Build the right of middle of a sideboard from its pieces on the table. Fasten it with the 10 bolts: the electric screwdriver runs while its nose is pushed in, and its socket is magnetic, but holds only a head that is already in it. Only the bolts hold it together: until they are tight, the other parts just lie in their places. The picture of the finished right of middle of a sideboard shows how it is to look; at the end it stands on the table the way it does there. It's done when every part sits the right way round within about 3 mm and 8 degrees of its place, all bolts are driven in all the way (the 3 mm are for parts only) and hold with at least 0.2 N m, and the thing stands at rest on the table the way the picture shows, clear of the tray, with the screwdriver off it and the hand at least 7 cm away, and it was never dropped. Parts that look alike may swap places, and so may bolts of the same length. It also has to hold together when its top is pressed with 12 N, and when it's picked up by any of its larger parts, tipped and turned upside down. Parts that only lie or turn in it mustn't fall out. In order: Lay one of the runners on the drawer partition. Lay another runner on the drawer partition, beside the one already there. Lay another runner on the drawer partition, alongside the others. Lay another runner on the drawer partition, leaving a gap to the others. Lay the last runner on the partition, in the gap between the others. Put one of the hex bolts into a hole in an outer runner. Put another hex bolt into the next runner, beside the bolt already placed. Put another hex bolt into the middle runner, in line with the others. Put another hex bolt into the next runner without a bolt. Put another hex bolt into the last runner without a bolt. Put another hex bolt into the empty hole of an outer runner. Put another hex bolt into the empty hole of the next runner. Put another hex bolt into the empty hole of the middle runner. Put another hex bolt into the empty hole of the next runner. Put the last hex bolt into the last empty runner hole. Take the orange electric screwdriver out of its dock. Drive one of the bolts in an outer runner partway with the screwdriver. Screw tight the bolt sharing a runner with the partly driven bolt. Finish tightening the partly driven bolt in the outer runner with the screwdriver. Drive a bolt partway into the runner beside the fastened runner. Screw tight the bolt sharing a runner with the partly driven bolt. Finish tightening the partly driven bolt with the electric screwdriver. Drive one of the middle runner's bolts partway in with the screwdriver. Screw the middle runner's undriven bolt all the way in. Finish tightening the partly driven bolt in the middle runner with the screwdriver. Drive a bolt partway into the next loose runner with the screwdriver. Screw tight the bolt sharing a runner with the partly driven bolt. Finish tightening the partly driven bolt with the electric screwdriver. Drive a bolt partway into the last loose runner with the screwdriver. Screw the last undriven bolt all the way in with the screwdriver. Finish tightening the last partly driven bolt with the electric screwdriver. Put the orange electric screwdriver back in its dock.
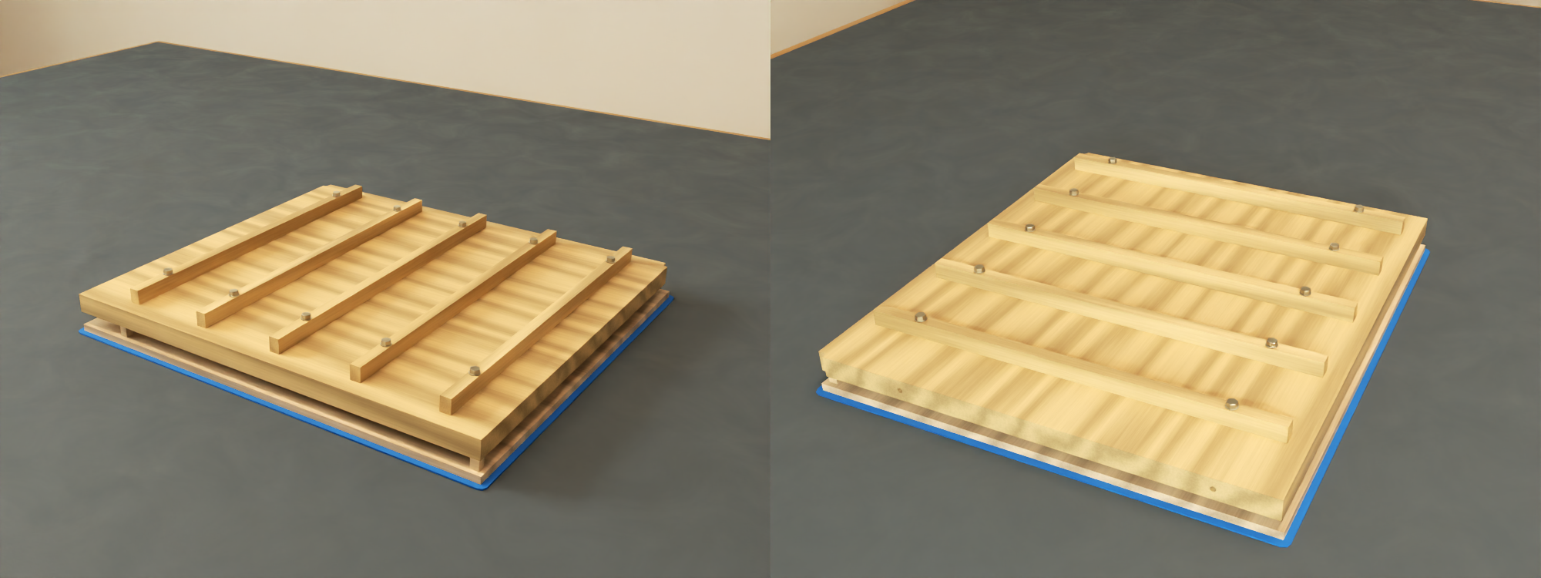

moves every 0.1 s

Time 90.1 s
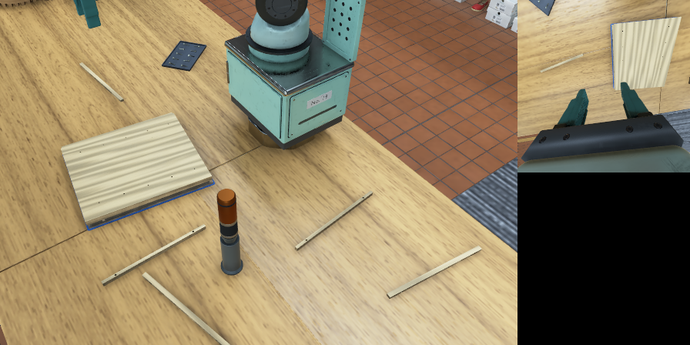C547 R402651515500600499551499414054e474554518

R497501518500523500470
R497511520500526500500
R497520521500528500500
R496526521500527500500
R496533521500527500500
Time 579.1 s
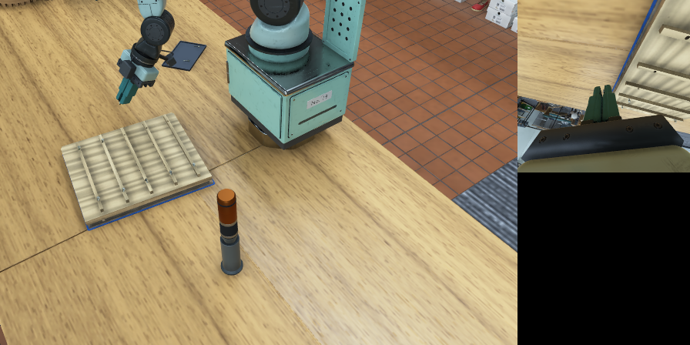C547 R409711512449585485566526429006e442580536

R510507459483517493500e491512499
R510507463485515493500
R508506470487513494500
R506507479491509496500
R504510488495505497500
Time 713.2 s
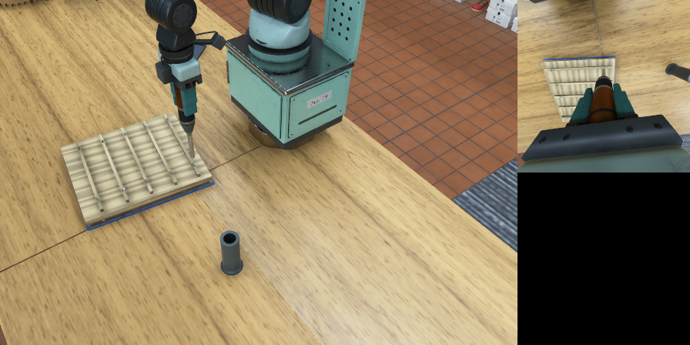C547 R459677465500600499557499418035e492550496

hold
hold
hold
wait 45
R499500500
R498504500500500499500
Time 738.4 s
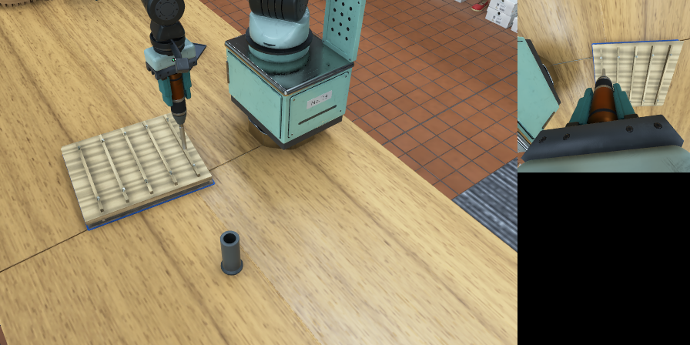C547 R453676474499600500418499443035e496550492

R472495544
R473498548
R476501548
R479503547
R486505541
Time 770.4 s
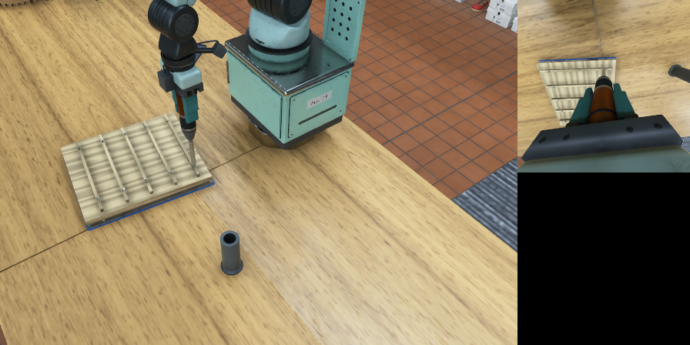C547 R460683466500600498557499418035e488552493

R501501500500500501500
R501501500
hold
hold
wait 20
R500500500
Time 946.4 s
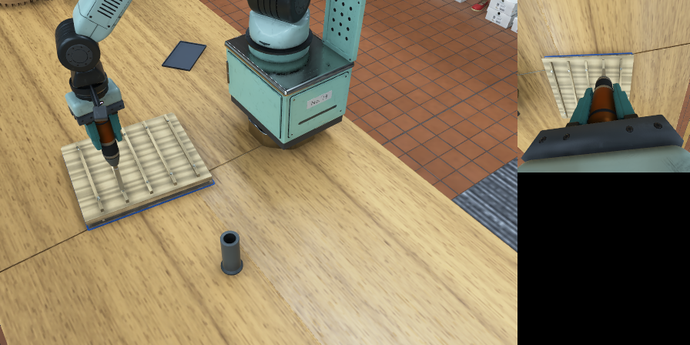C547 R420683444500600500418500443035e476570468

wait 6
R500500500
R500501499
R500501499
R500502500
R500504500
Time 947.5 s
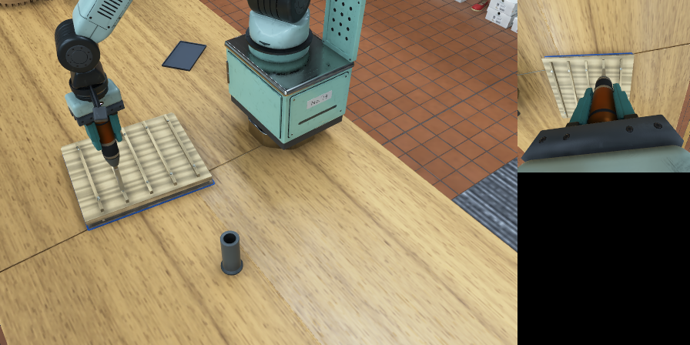C547 R420683444500600501418500443035e476570468

R500504500
R500504500
hold
hold
hold
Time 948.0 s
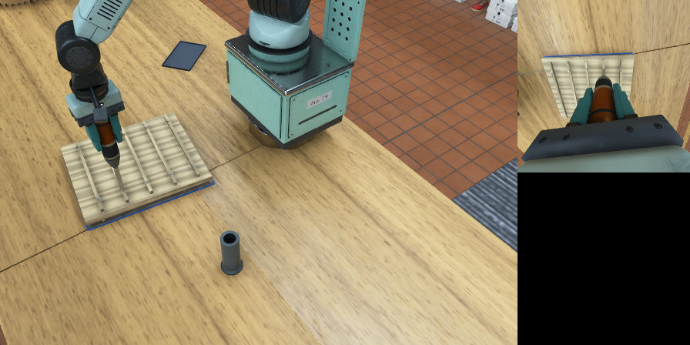C547 R420684444500600500418500443035e475570468

hold
R500503500
hold
hold
R500503500
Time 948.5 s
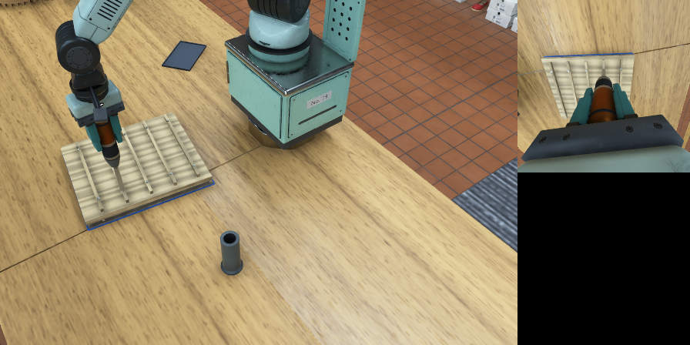C547 R420684444500600500418500443035e475570468

hold
hold
R500503501
hold
hold
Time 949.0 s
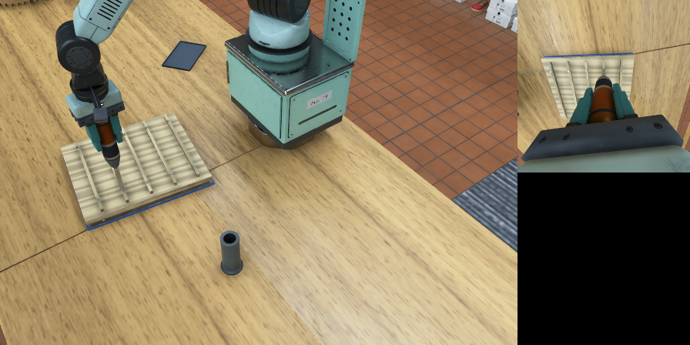C547 R420684445500600500418500442035e475570468

hold
hold
hold
R500503500
hold
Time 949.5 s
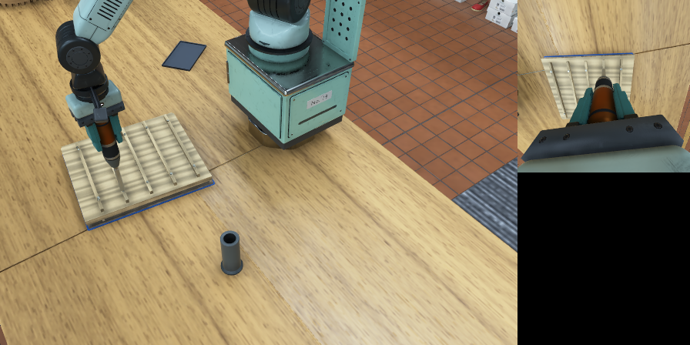C547 R420684445500600500418500443035e475570468

hold
hold
hold
hold
hold
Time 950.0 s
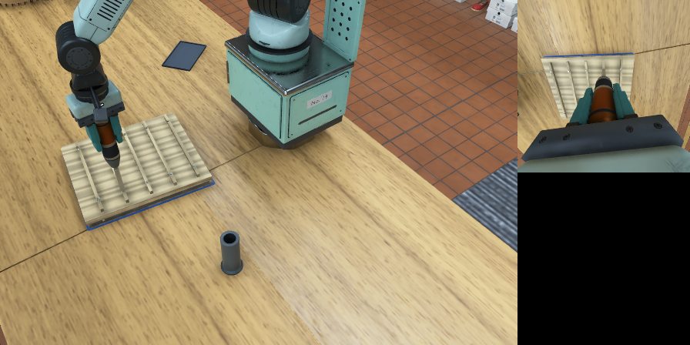C547 R420684445500600500418500443035e475570468

hold
hold
hold
hold
hold
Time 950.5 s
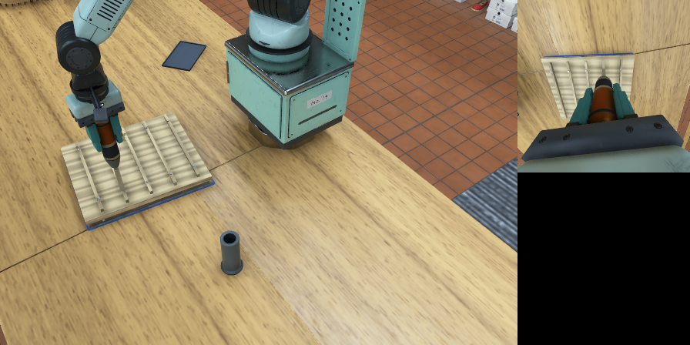C547 R420684445500600500418500443035e475570468

hold
hold
hold
hold
hold
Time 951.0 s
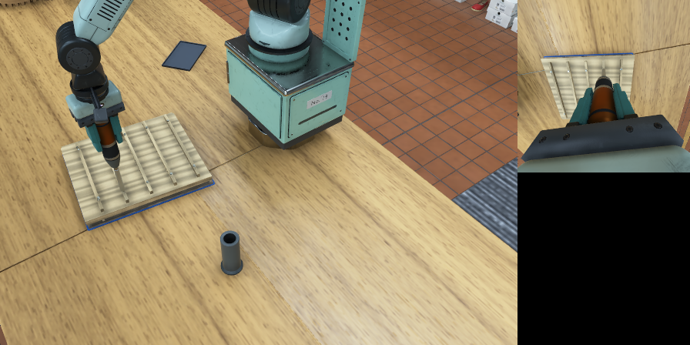C547 R420684445500600500418500443035e475570468

hold
hold
hold
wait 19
R500501500
R500496501
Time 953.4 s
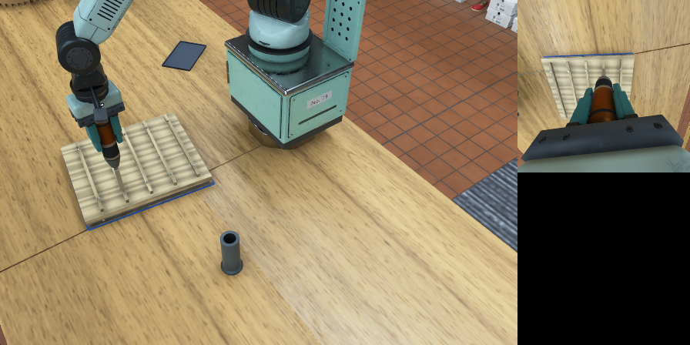C547 R420684445500600500418500443035e475570468

R500489502
R497482509500500501500
R493478519500500501500
R488482532499500502500
R483489542499500502500
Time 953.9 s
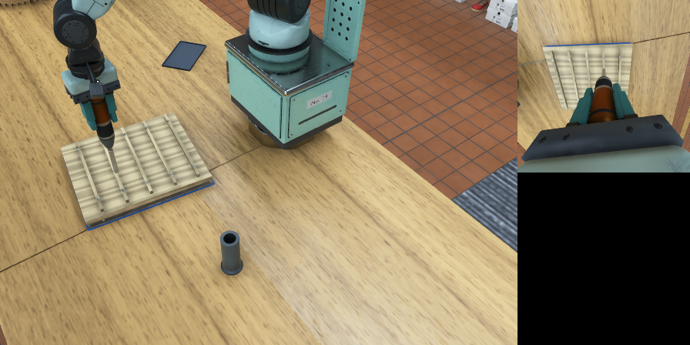C547 R416676455497600499418497443035e477565474

R480493549500500503500
R481495548500500503500
R481500549499500503500
R481505545499500502500
R483508539500500502500
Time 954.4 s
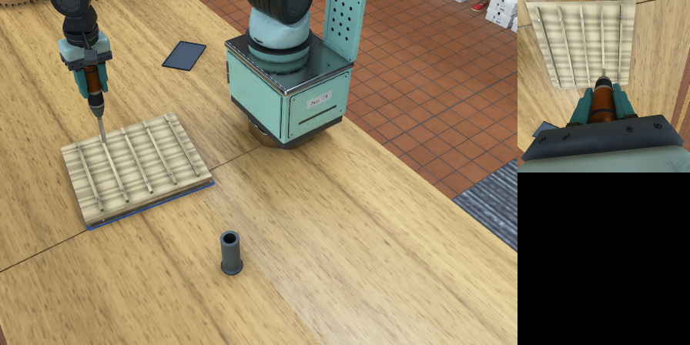C547 R406677480492600498418493443035e470562486

R487508531500500502500
R491509522
R496510512
R499508504
R500504501
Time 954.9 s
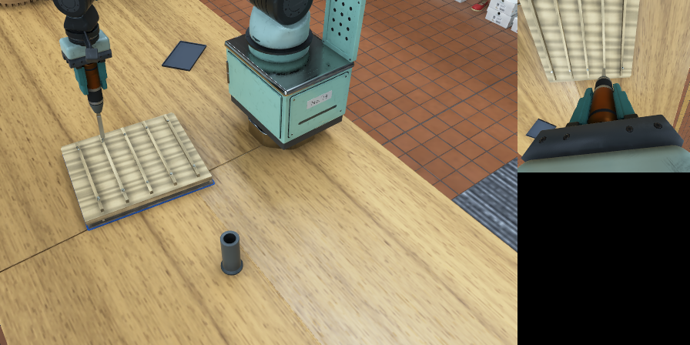C547 R403682488491600498419491443035e464564490

hold
hold
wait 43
R499500499
R499501497501500500500
hold
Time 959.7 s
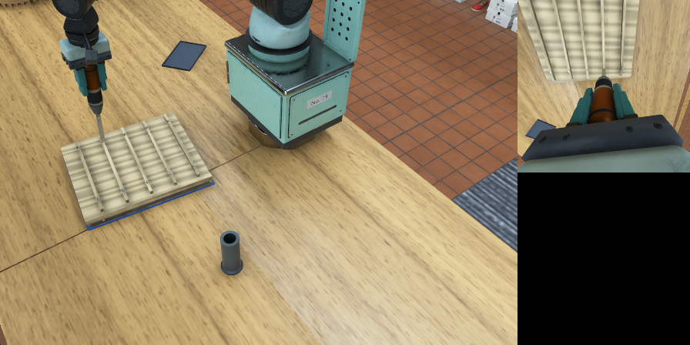C547 R402682488491600498419492443035e464565489

hold
R500499500
hold
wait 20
R499499499501500499500
hold
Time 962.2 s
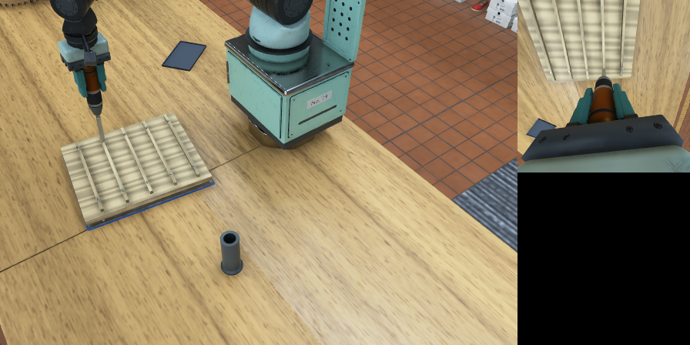C547 R402682487492600499419493442035e464565488

hold
hold
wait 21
R500501500
R500502500
R501501500
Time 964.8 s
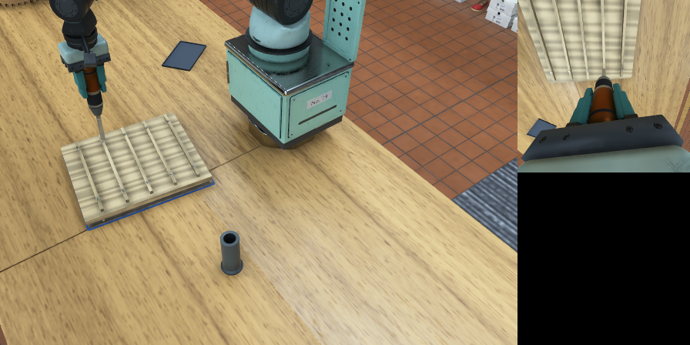C547 R402683487492600499419493442035e463566488

R500500500501495500500
R499500500502481500500
R498500501502470499500
R497499501502466499500
R497499500502466498500
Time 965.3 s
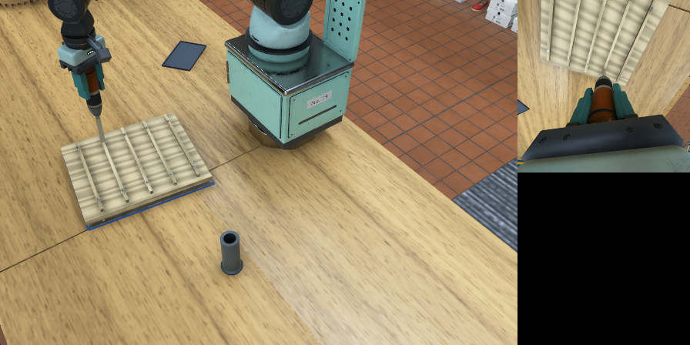C547 R401683487493600499452496413035e461565491

R497499500502466498500
R497498500502466498500
R496499499502465498500
R496499499501465498500
R496499500501466498500
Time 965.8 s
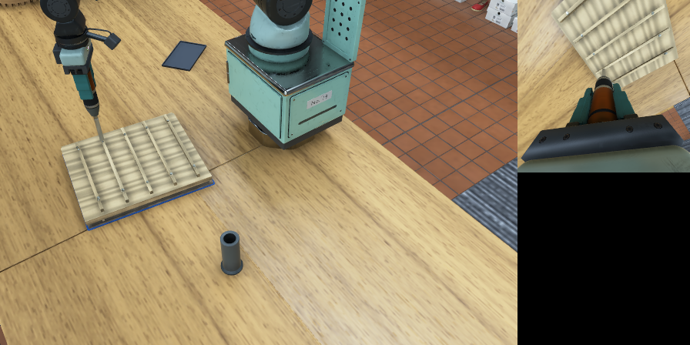C547 R399683487498600499515500401035e458566497

R496500500501466498500
R497499500500465499500e495502507
R499499500500471499500
R500499500500484500500
hold
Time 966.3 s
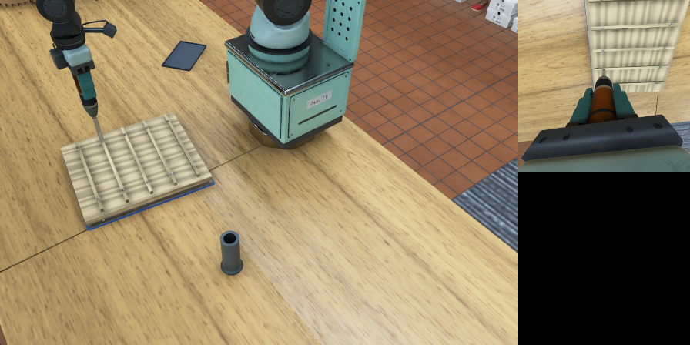C547 R399683487500600499558499418035e455567500

hold
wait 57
R500500500
R500501500
R500502500
R500503500
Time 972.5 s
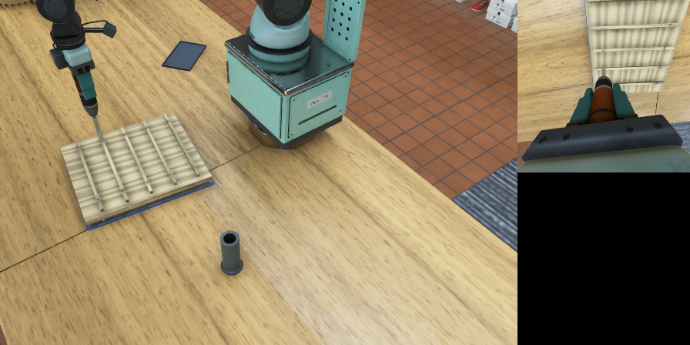C547 R398683487500600499557499418035e455567500

R500503500
R500503500
R500504500
hold
R501503500
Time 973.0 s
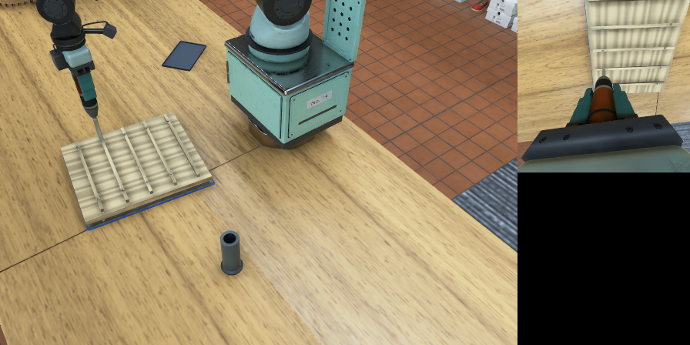C547 R398684487500600499557499418035e455568500

R501503500
R500504500
hold
hold
hold
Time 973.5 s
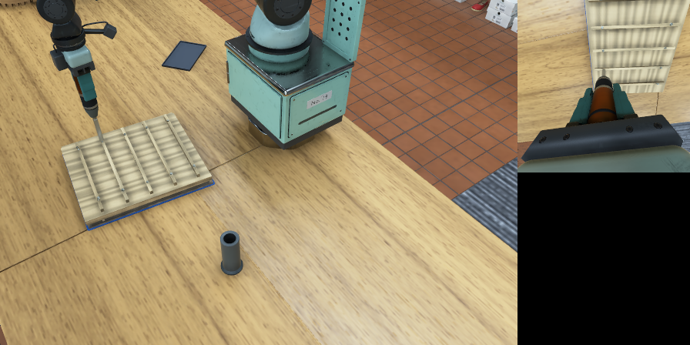C547 R398684487500600499557499418035e455568500

hold
hold
hold
hold
hold
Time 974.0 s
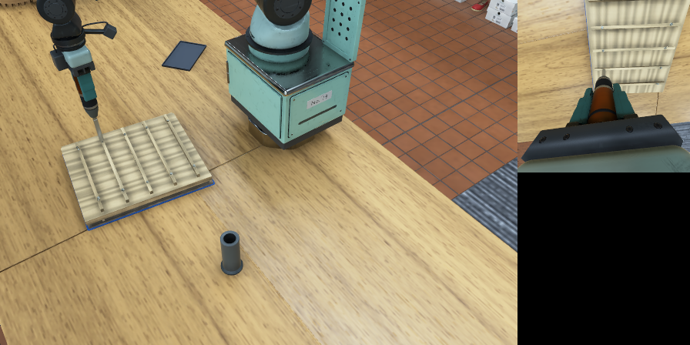C547 R398684487500600499557499418035e455568500

hold
hold
hold
R501504500
R500504500
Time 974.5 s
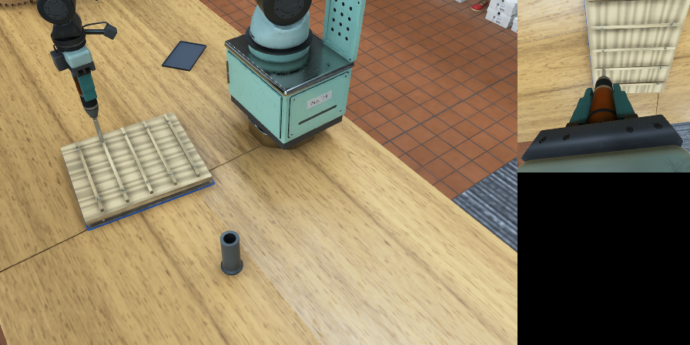C547 R399684487500600499557499418035e455568500

R500504500
hold
hold
R500504500
hold
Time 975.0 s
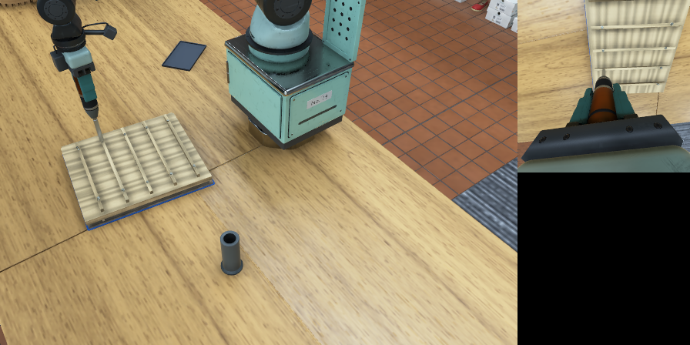C547 R398685487500600499557499418035e454568500

hold
hold
hold
hold
hold
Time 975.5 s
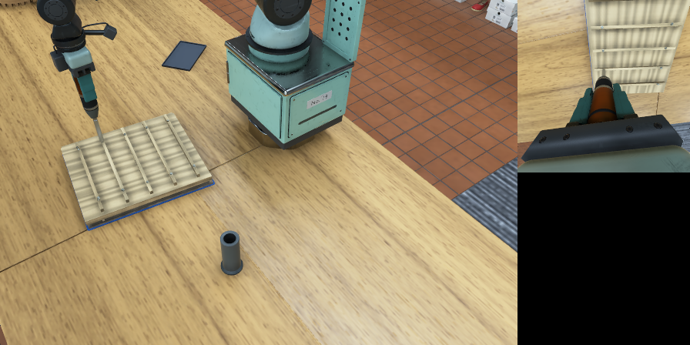C547 R398685487500600499557499418035e454568500

hold
hold
hold
hold
hold
